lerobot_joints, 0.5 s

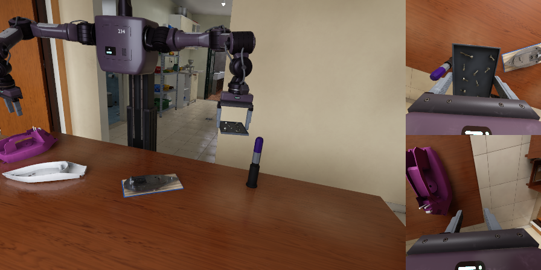R joints 91 64 -112 97 -81 0 -51, 402 -380 173, -19 -7 -98, -12 -99 10, 50. L joints 121 83 -128 63 -85 7 -95, 377 655 265, -1 0 -100, 28 -96 0, 96. Torso joints 819. Base. Camera 1186 750 493, -92 -23 -32, -27 96 8
{"right_j1.pos": 91.0, "right_j2.pos": 64.4, "right_j3.pos": -111.9, "right_j4.pos": 96.5, "right_j5.pos": -80.6, "right_j6.pos": 0.4, "right_j7.pos": -50.8, "right_grip.pos": 45, "left_j1.pos": 120.6, "left_j2.pos": 83.1, "left_j3.pos": -128.3, "left_j4.pos": 62.6, "left_j5.pos": -84.8, "left_j6.pos": 6.7, "left_j7.pos": -95.0, "left_grip.pos": 87, "t1.pos": 819.0, "forward.pos": 0.0, "left.pos": 0.0, "turn_left.pos": 0.0}

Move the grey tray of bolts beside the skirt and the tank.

{"right_j1.pos": 91.0, "right_j2.pos": 64.5, "right_j3.pos": -111.9, "right_j4.pos": 96.5, "right_j5.pos": -80.5, "right_j6.pos": 0.4, "right_j7.pos": -50.9, "right_grip.pos": 46, "left_j1.pos": 123.2, "left_j2.pos": 85.5, "left_j3.pos": -129.0, "left_j4.pos": 68.9, "left_j5.pos": -85.5, "left_j6.pos": 4.5, "left_j7.pos": -90.9, "left_grip.pos": 78, "t1.pos": 819.3, "forward.pos": 0.0, "left.pos": 0.0, "turn_left.pos": 0.0}
